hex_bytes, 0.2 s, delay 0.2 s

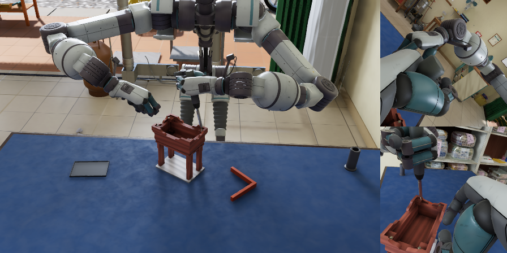R -150 766 1248, 36 91 22, 80 -18 -57, 2, tips 24 42 133, 27 74 135, 9 54 93. L -36 669 1346, -51 22 83, 84 -7 54, 0, tips 47 -80 126, 30 -52 80, 8 -50 80. Base. Camera 1803, 0 55 83, 100 0 0

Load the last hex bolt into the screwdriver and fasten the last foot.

800800800800800800FC28008008008008008008008008008287F07FC800800800FFF800800800800800800800800800800800800
